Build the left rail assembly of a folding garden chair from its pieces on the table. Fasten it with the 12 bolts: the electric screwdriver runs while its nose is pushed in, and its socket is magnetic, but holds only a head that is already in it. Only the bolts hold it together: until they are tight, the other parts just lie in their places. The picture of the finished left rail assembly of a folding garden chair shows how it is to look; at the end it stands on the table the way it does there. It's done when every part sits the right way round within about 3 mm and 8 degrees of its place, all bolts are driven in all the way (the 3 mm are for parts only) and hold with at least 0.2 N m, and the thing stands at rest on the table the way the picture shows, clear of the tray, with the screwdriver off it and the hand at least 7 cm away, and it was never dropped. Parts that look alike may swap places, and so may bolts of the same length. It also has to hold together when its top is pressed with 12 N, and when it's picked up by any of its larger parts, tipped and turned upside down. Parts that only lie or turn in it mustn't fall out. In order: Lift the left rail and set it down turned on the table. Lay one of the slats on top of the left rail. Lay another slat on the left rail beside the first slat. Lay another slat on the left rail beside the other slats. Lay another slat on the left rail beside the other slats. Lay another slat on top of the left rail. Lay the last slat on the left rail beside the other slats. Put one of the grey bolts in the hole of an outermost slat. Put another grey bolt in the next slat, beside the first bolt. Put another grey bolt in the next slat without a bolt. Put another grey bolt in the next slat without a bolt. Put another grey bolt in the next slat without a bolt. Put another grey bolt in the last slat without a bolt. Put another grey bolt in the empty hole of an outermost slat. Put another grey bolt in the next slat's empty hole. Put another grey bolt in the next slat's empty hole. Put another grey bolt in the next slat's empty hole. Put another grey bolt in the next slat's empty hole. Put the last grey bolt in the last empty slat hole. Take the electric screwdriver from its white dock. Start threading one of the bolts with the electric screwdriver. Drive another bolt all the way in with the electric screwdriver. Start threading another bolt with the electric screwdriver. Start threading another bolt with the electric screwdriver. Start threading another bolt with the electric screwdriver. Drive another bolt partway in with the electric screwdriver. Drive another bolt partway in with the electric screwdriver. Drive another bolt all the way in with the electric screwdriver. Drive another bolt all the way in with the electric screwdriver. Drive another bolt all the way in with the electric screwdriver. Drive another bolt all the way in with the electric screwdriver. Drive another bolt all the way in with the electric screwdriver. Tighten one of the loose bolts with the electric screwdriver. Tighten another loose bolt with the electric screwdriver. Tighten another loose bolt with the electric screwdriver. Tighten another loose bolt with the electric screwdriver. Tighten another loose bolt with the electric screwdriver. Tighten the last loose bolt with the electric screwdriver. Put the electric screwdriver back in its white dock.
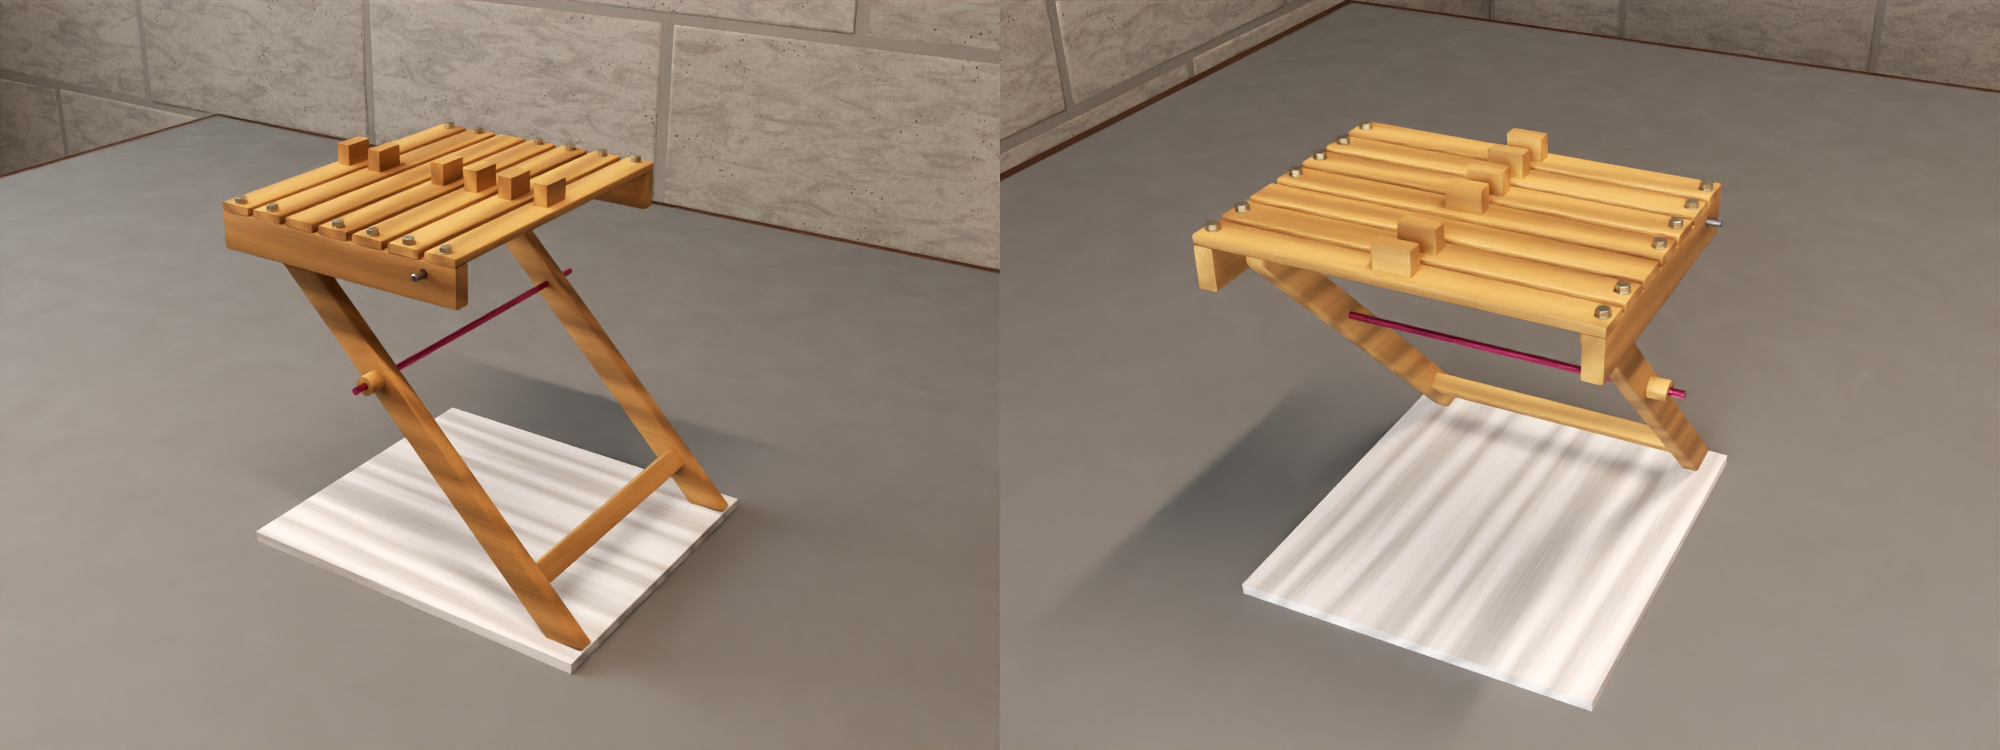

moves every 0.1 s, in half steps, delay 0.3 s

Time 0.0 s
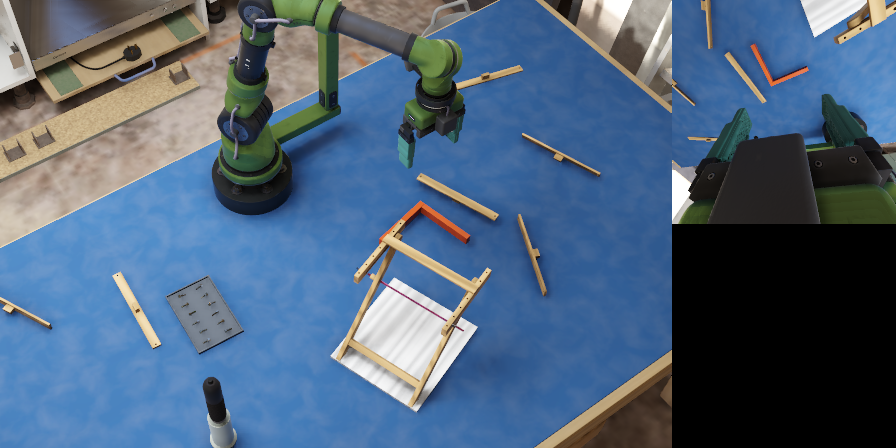C554 R546831529500600500418500443094e475771559

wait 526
R500500500500500500496
R500500491
R500502480500498500486
R503504462503494501500
R504504444503490501472
R501506423503488501500
R500508410503484501482
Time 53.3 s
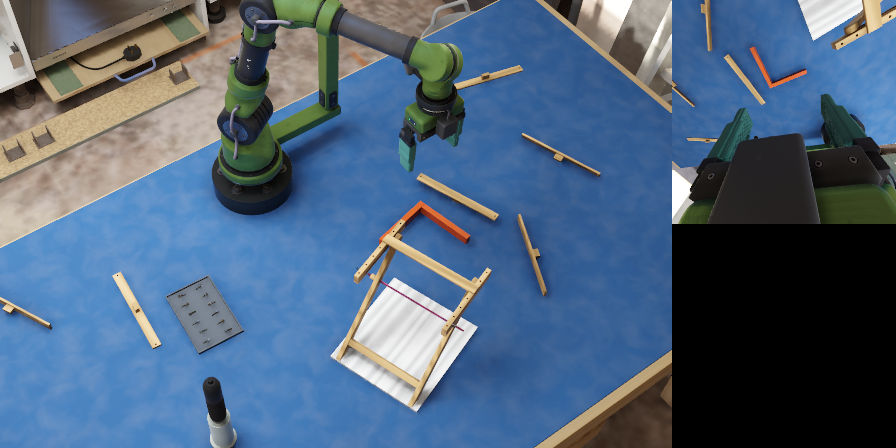C554 R546831526500600500418500442085e475771559

R499510402502482499500
R496510401499480498494
R492510401497480499500
R488512403497478499500
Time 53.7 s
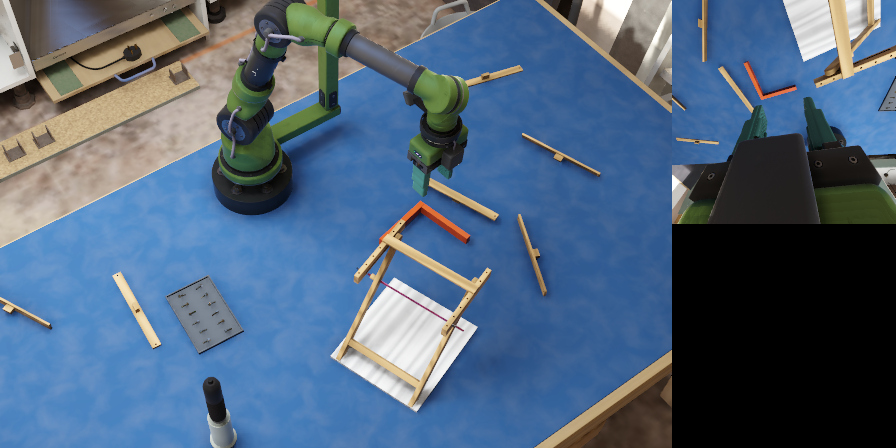C554 R547833509499600503425501434048e482773552

R488518412497480499500
R489526424497482497500
R494538452497488499500
R498544479
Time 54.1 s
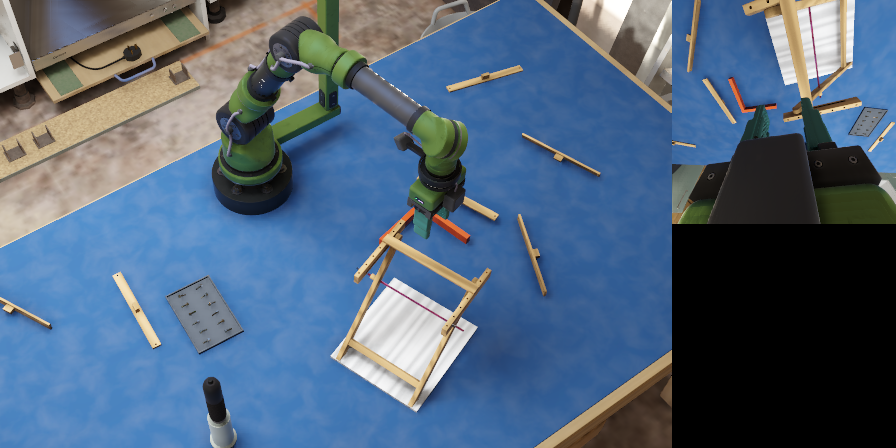C554 R545835488500600502436501423044e488778542

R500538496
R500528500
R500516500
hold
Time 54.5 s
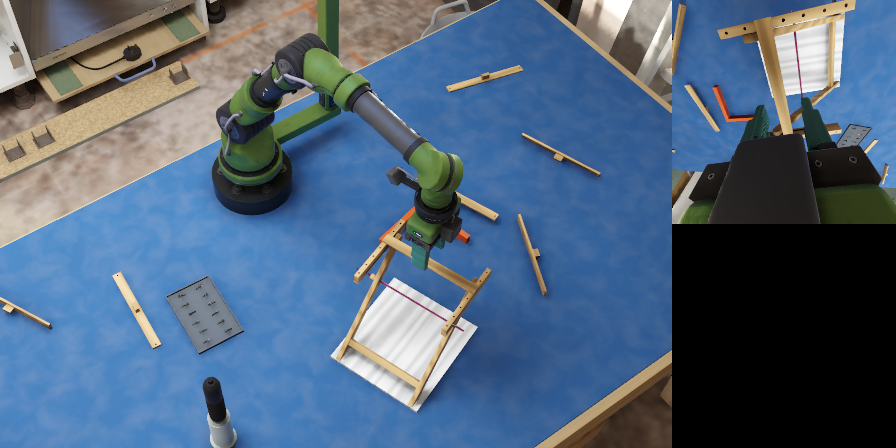C554 R544843480500600501441501419044e491782536

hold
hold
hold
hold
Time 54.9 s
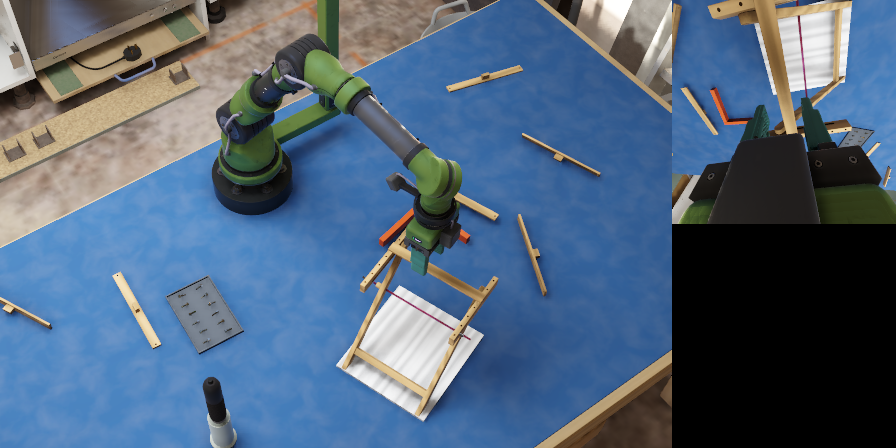C554 R544846480500600501441500419044e491782536

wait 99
R500498500
R501492502
R502484499499500498500
R509468492496500495500
R517458479495500493500
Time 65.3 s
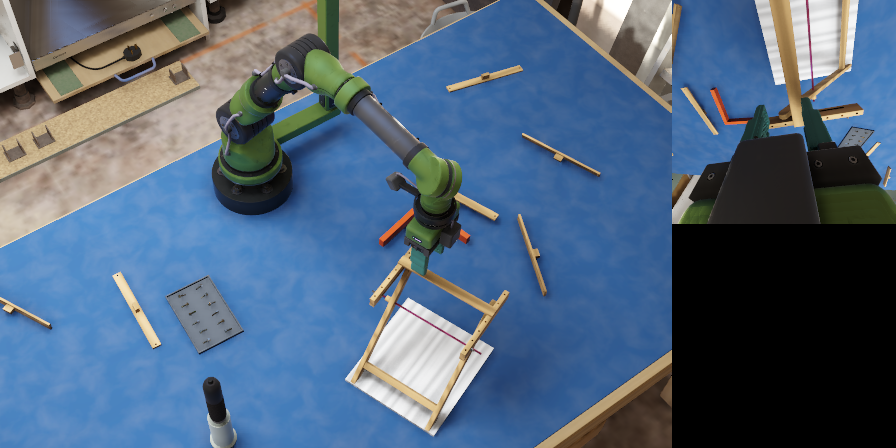C554 R544846480500600500441500419044e491782536

R529470461
R537492445
R529520457502498504500
R514542477502498506500
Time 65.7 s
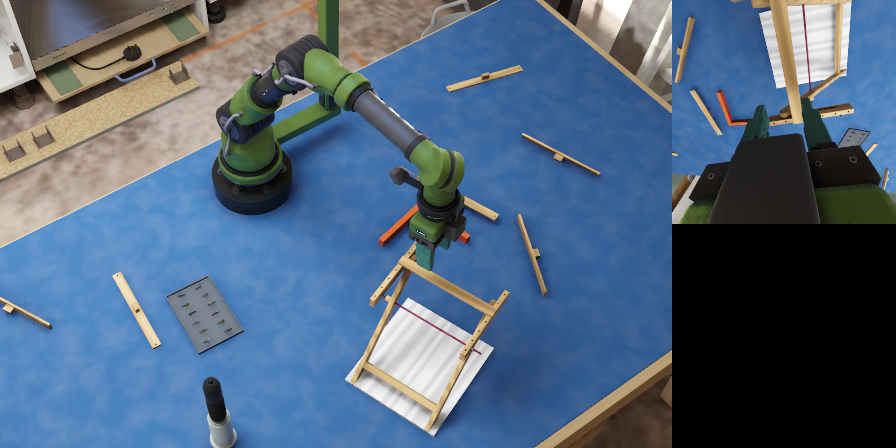C554 R546839477504600498441500419044e491782536

R505540491
R503526497501500502500
R502512499
R500504500
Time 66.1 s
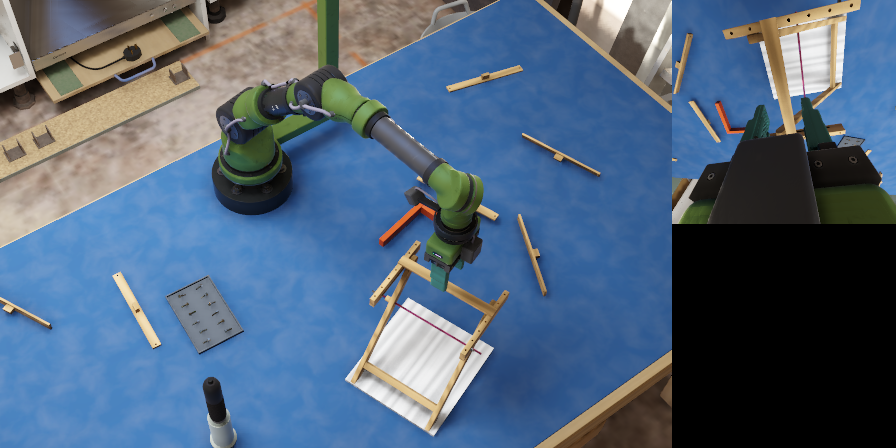C554 R551844469501600500442500419044e499791527

hold
hold
hold
hold
hold
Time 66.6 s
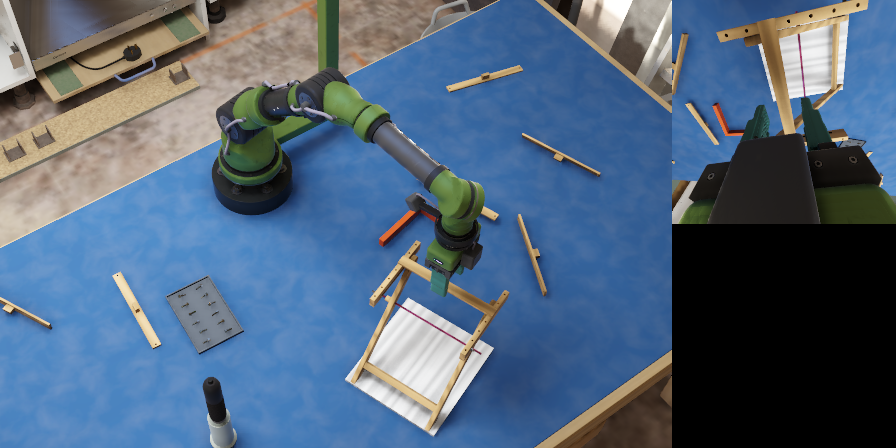C554 R552846469500600500442500419044e499792527

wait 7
R500502500
R500506500
R500510500
R500510500
R501510502
R500512500
R500512500
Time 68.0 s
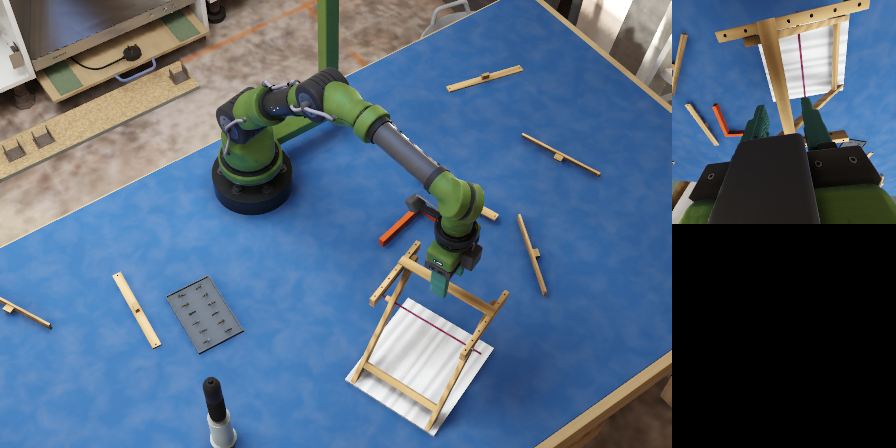C554 R552847469500600500442500419044e499792527

R500512500
R500510500
R500512500
R500512500
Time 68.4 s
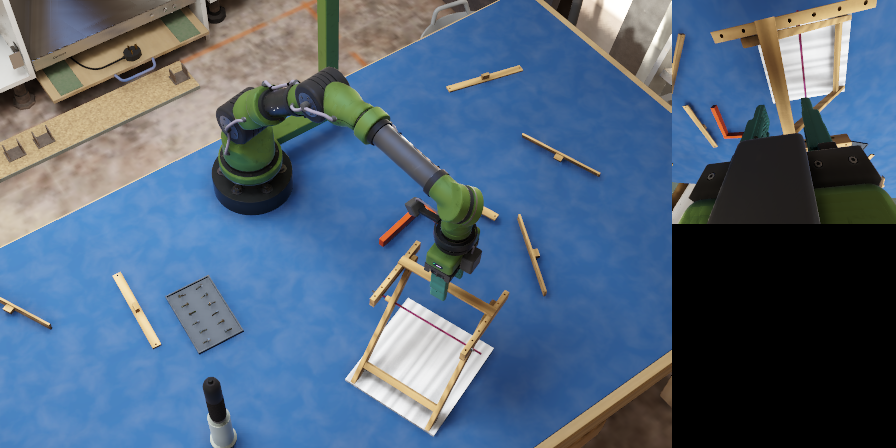C554 R552850469500600500442500419044e499792527

R499510498
hold
R500502500
R500500500500500500460
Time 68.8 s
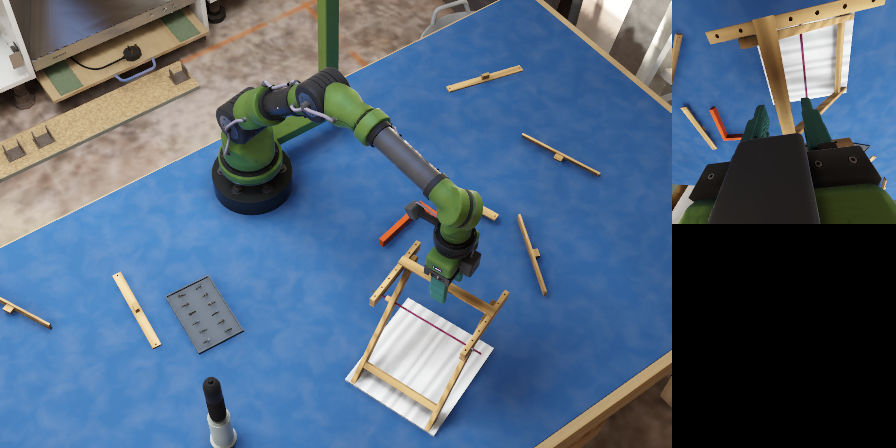C554 R552852469500600500442500419044e499792527

R500500500500500500460
R500500500500500500460
R500500500500500500463
hold
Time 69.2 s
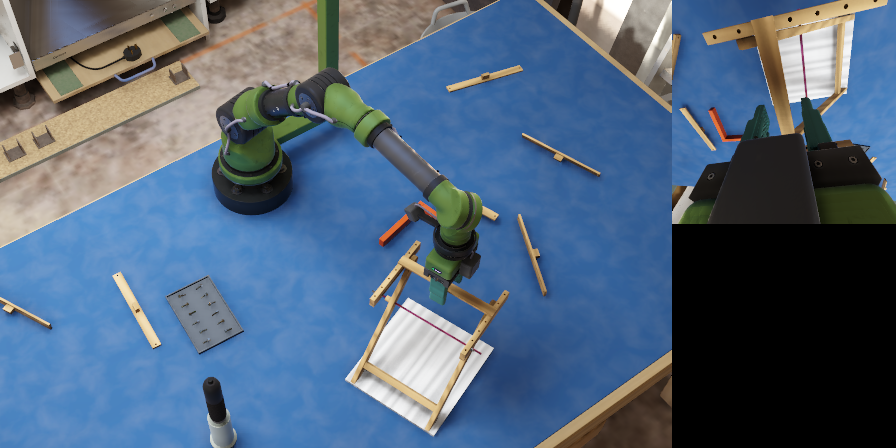C554 R552853469500600500442500419044e499792526

hold
hold
hold
hold
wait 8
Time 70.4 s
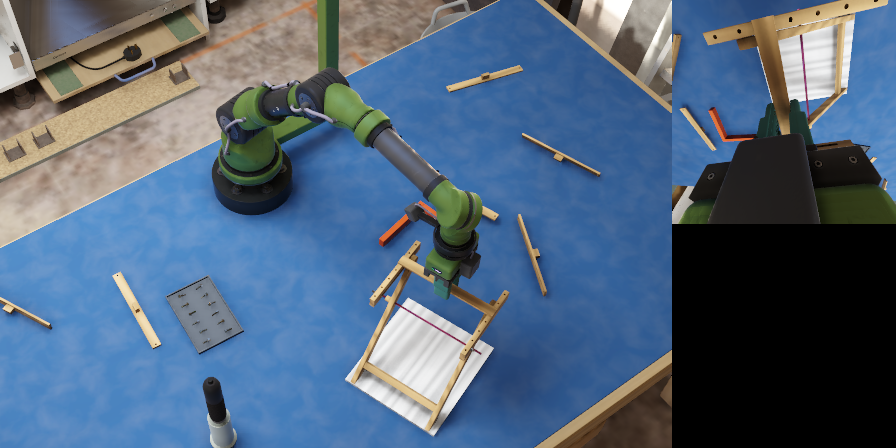C554 R552853469501600500442500419018e499792526

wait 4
R500496500
R500486500
R498472501500496500500
R493460505500486500500
R489460514500472500500
R482474519498458501500
R478490525498448501500
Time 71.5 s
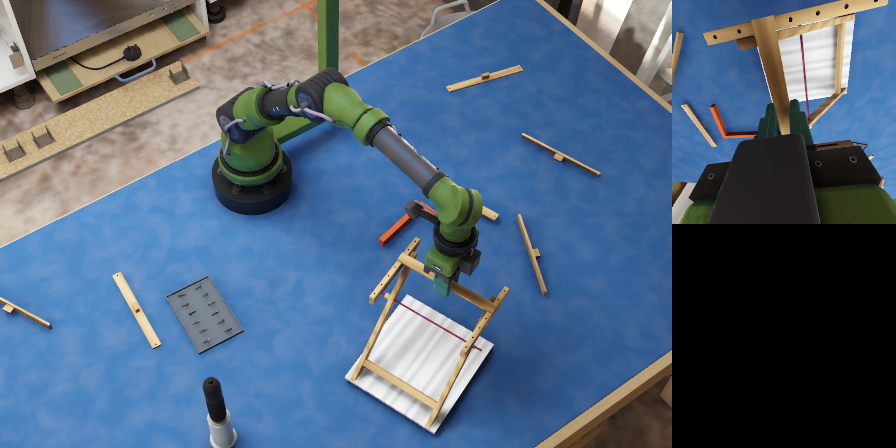C554 R551849469500600500444501417018e499792526

R474496526498446501500
R473498527501444502500
R472498525501444502500
R474498526500446500500
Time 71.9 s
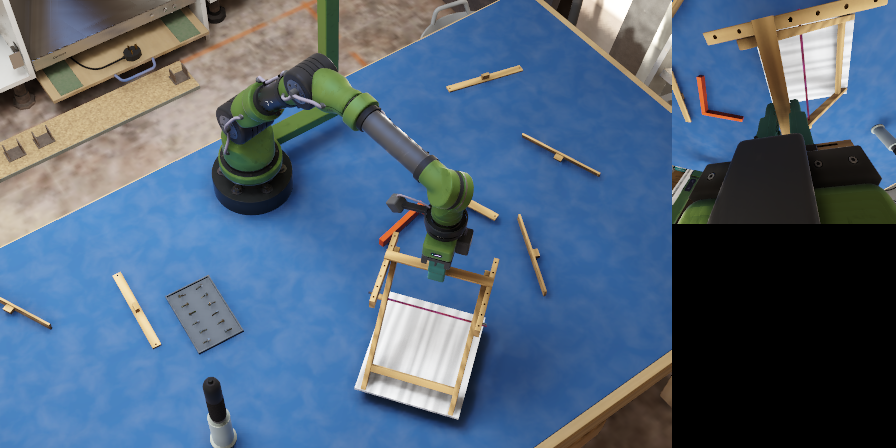C554 R547845473501600500474500403018e494787530

R476498526498446501500
R474498526499444503500
R474498526499444503500
R474500526500446500500
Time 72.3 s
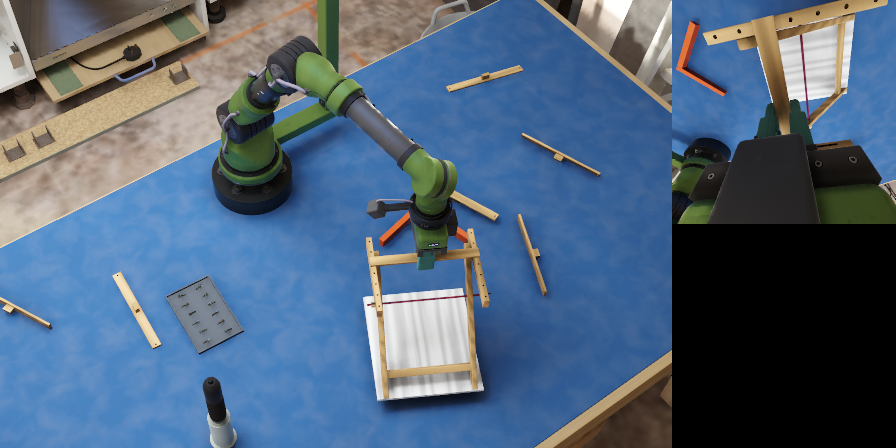C554 R542845479501600500515500401018e488781534

R474504525500448500500
R479510522500454500500
R487520515498470501500
R494528507498486501500
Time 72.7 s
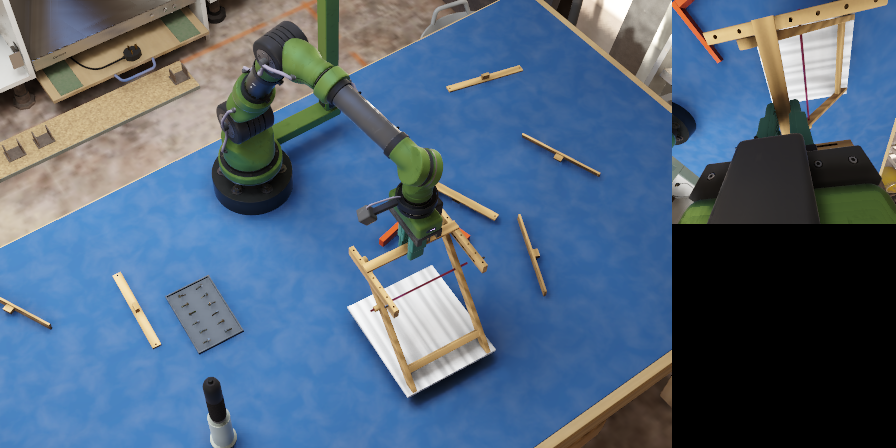C554 R536845485500600500554500416018e482777538

R498528501
R500522500
R500512500
R500506500
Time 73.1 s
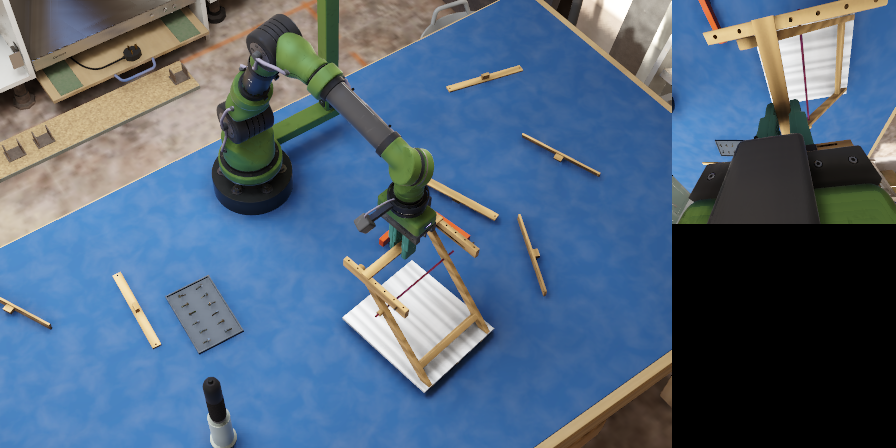C554 R533850487500600500569500428018e479776541

hold
hold
hold
hold
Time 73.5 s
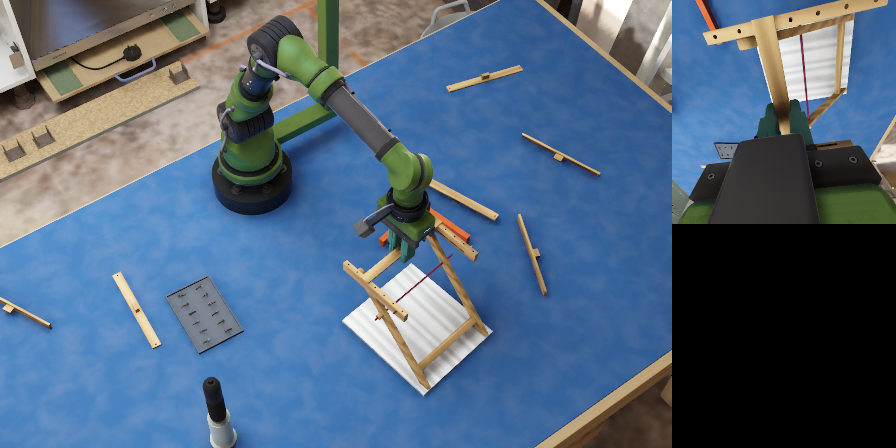C554 R533853487500600500569500428018e479776540

hold
R502502499500500500526
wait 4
R500502500
hold
hold
hold
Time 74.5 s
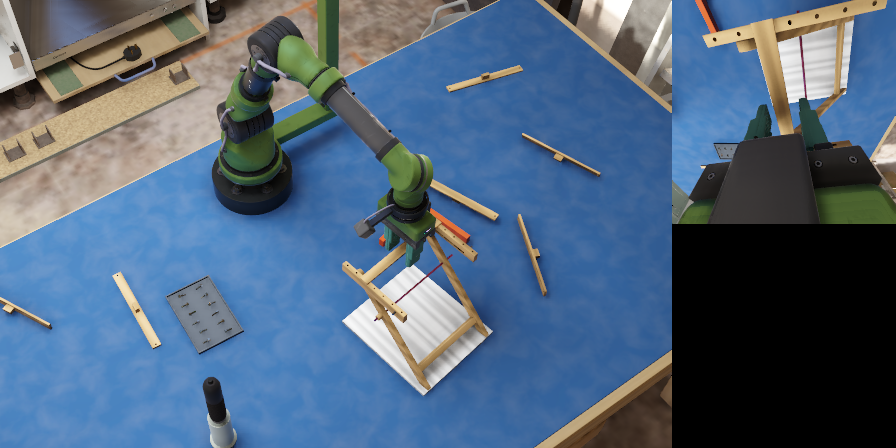C554 R534853487500600500569500428044e480776540

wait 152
R500498500
R500490500
R503476501
R510456509501500497500
R524442520500500496500
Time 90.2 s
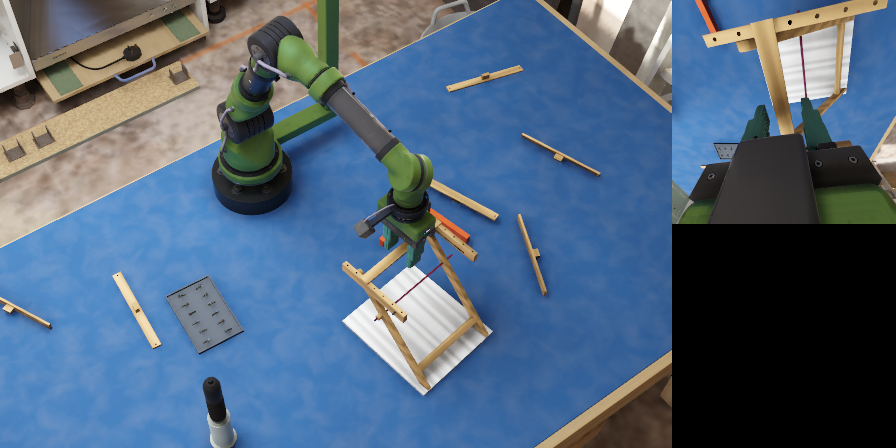C554 R534853487500600500569500427044e480776540

R544446540499500494500
R562460556500498491500
R572478569502498490500
R572496575503498492500
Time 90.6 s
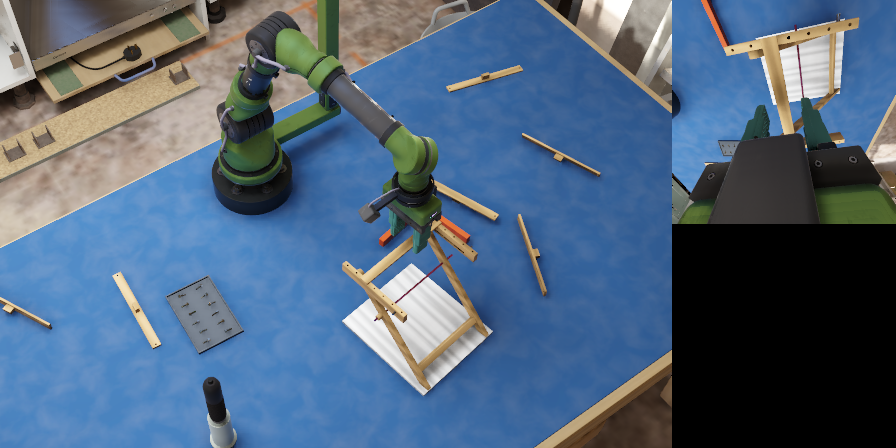C554 R537843490502600500569498427044e479775542

R568514582502496495500
R560530583501494497500
R550550581501494502500
R541564574501492506500
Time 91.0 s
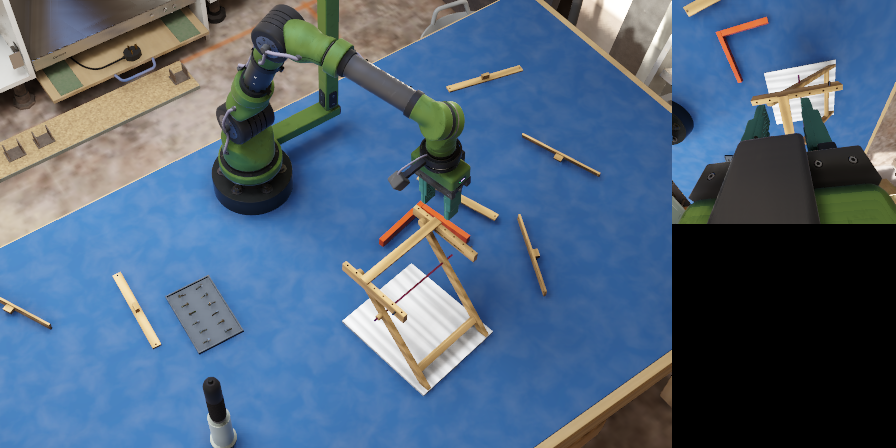C554 R552839505508600501570495429044e481775545

R534570573500492509500
R527572573499492507500
R522574575499492507500
R519572574498492505500
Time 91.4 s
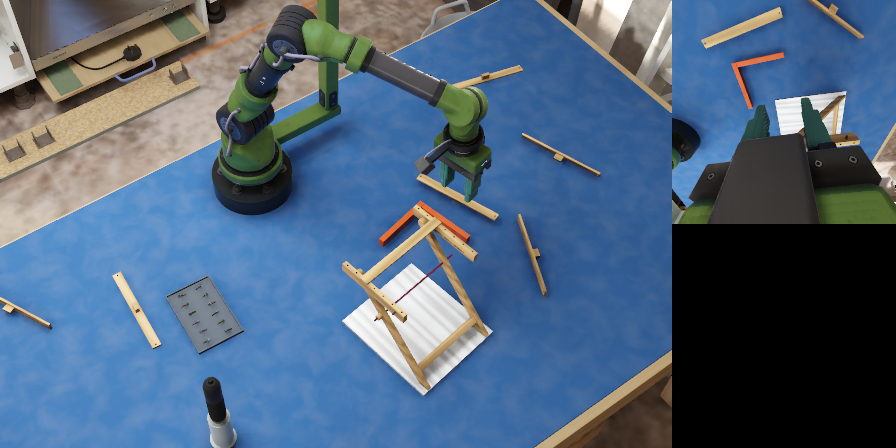C554 R562851522505600502574497432044e487776547

R518568577497492503500
R518566582499492503500
R515566581500492500500
R511568576501492497500
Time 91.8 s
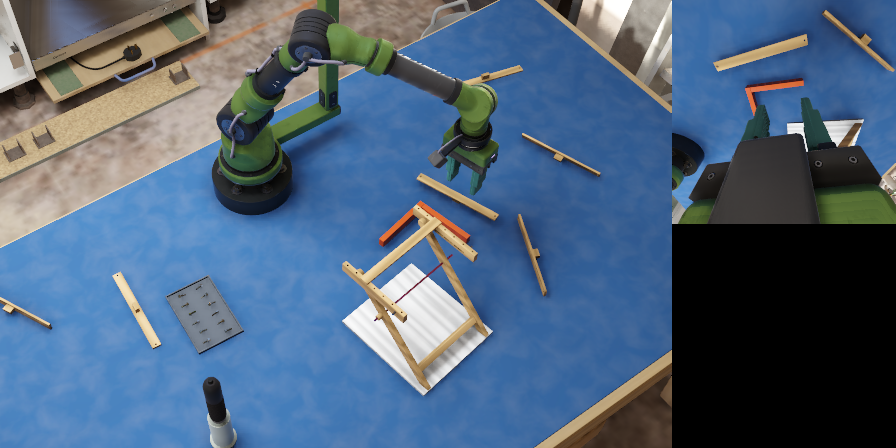C554 R567866539500600500577500437044e495779548

R508566558
R506564539500496500500
R502550519500498500500
R499532507
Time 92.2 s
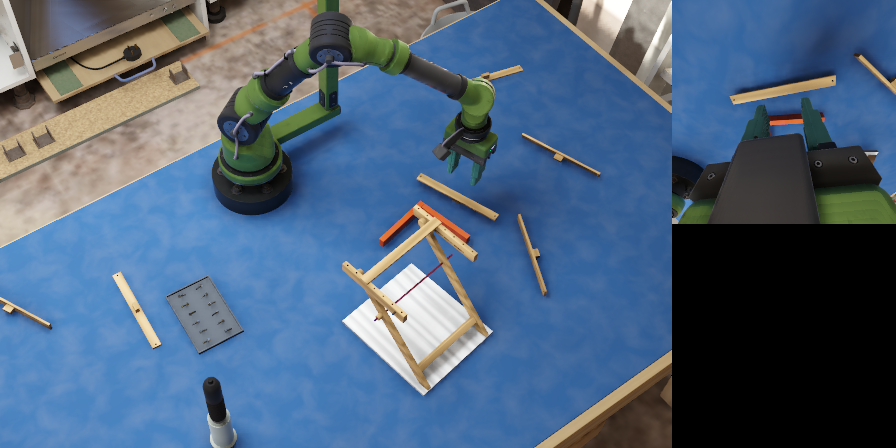C554 R570881555500600500581500441044e502783551

R500514500
hold
hold
hold
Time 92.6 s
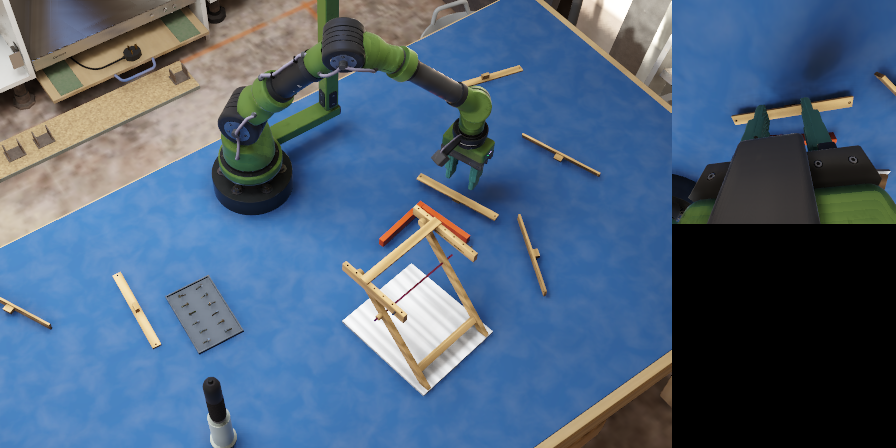C554 R570890559500600500582500442044e508787551

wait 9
R500502500
R503508501
R507518501
R509526500
R509528500
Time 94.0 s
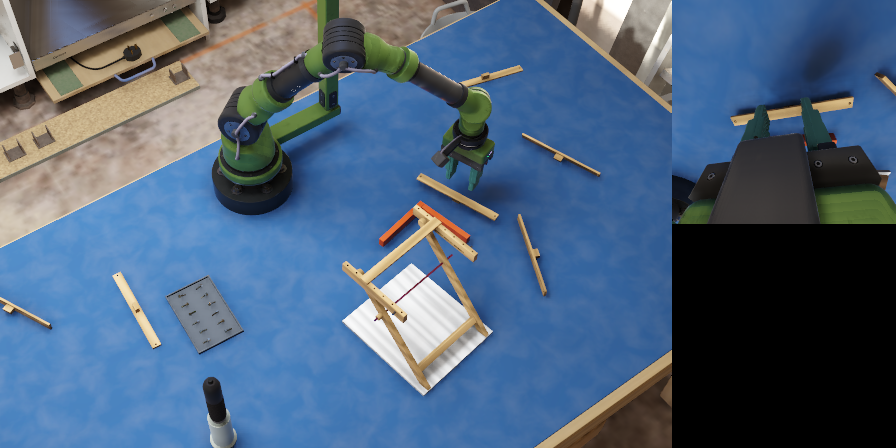C554 R570890559500600500581500442044e508787551

R504526498
R498520496
R492512492
R490504487
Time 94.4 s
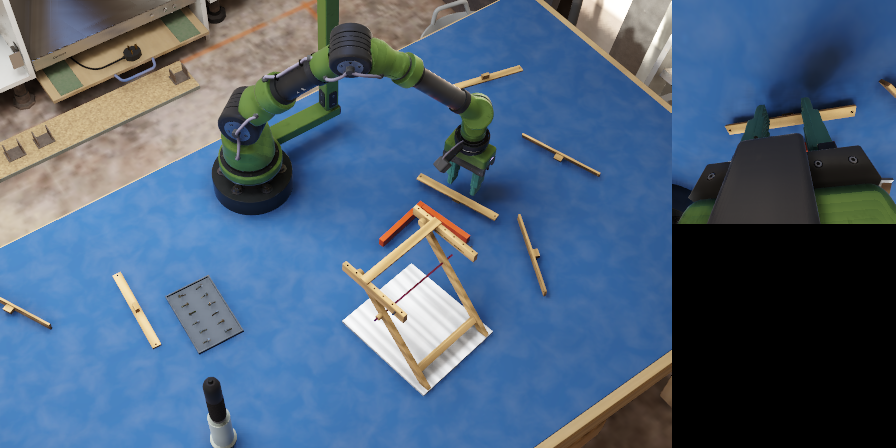C554 R572895559500600500581500442044e511790551

R491496484
R491492489
R493488494
R499484498
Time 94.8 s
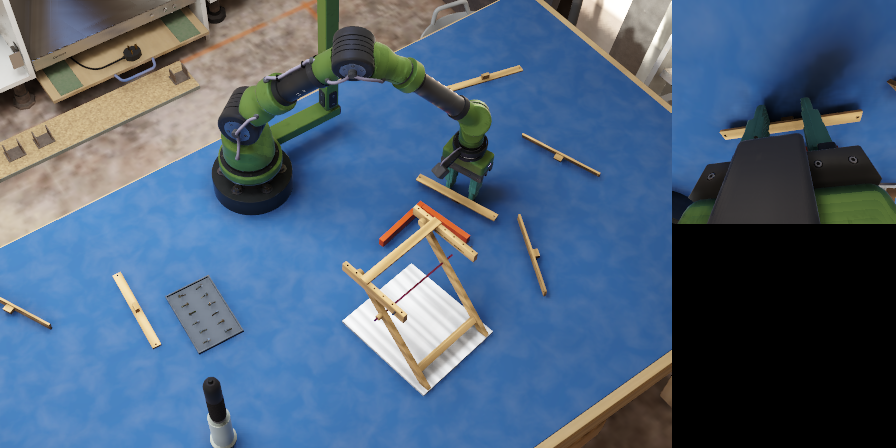C554 R571898557500600500581500442044e512791550

R502482499
R500482500
R500484500
R500486500
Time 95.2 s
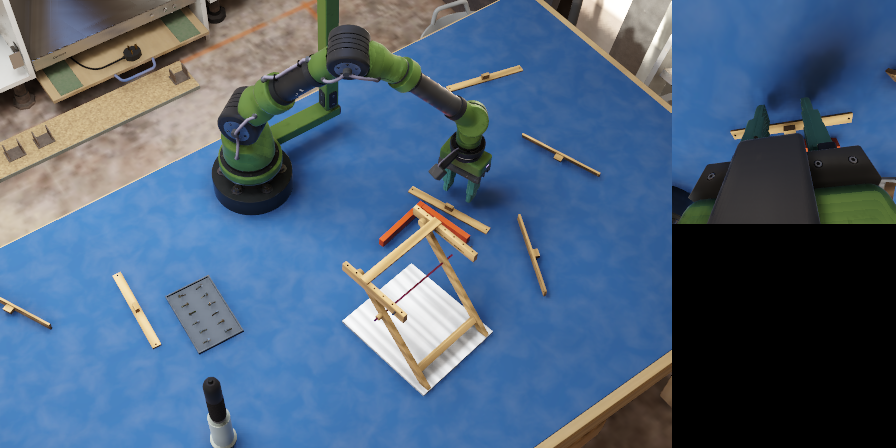C554 R569896556500600500581500442044e510789549

R500490500
hold
hold
hold
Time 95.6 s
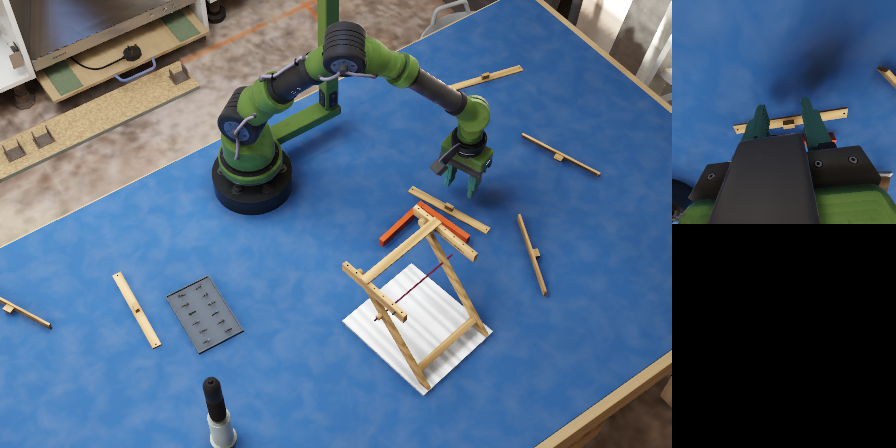C554 R570892556500600500582500442044e508788550

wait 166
R499498498
R499490498
R498480494
R491468484499500498500
R478466470
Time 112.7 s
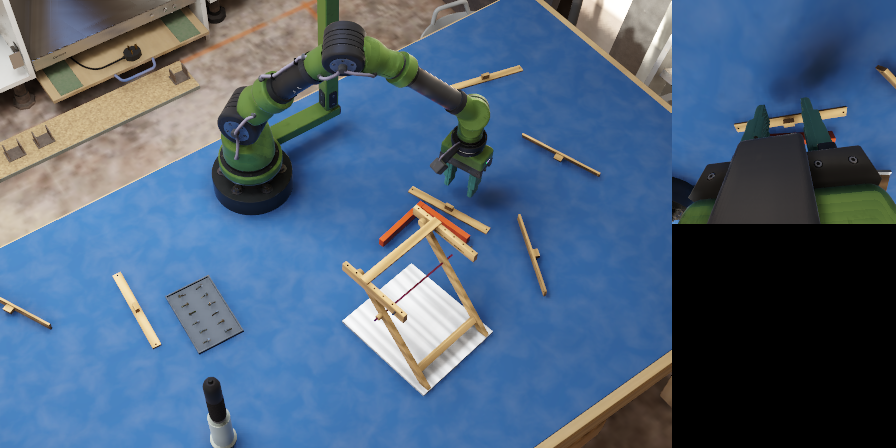C554 R569892556500600500582500442044e508787550

R463476460
R459496461501500502500
R474522476
R491536493
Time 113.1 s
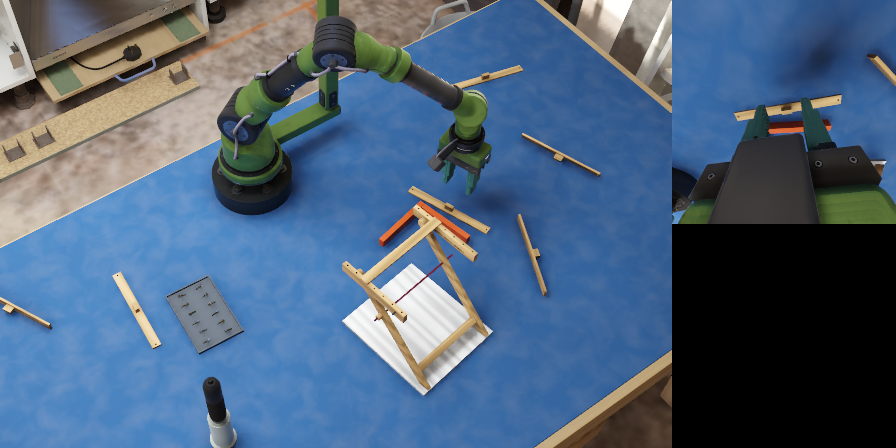C554 R567886552501600500581499442044e503784549

R497532499
R500522500
hold
hold
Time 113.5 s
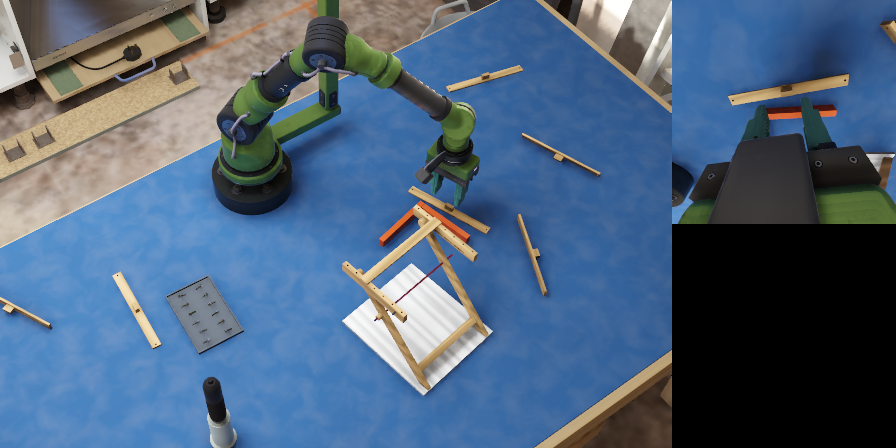C554 R562889547501600500581500442044e501783547

R500500500
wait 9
R502502499
R504508500
R507514501
R509520500
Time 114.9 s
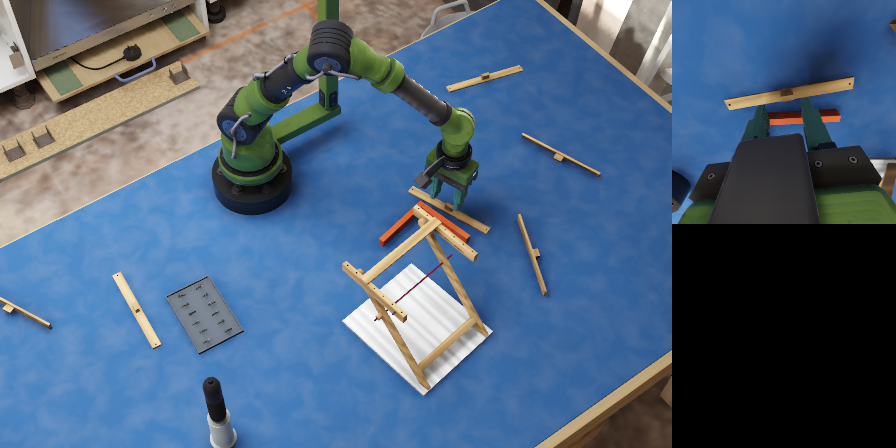C554 R562892547501600500581500442044e502784546

R509522500
R504520500
R502516499
R500514500
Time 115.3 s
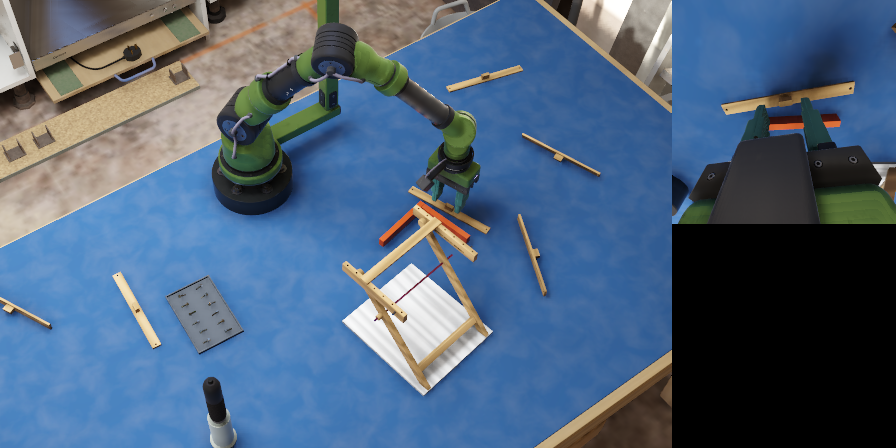C554 R563895547500600500581500442044e504786546

R500512500
R500508500
hold
hold
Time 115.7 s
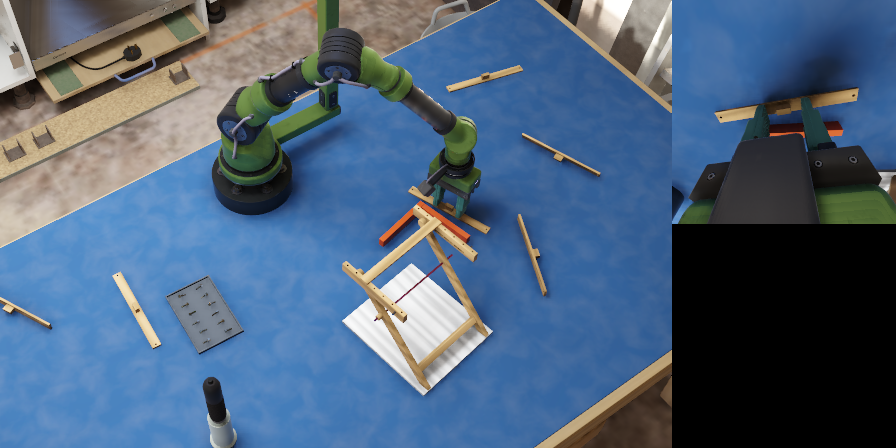C554 R564898547500600500581500442044e507788545

R500500500500500500460
R500500500500500500460
R500500500500500500460
hold
R500498500500500500463
hold
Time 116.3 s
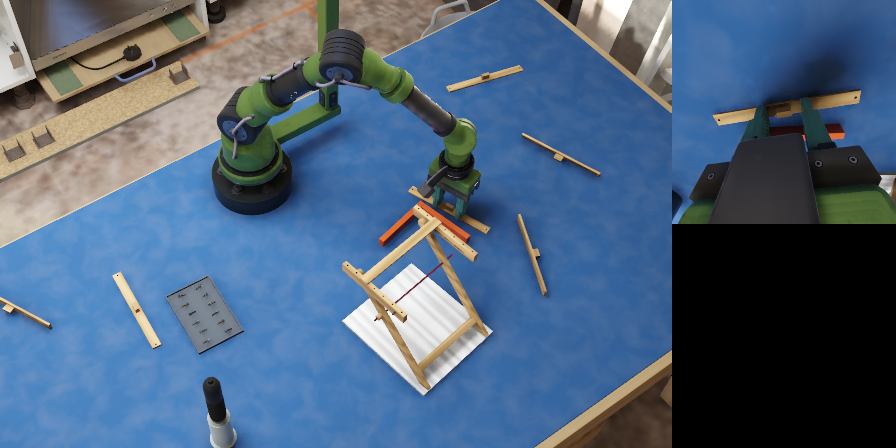C554 R564899547501600500581500442044e507788545

R500500500
hold
hold
hold
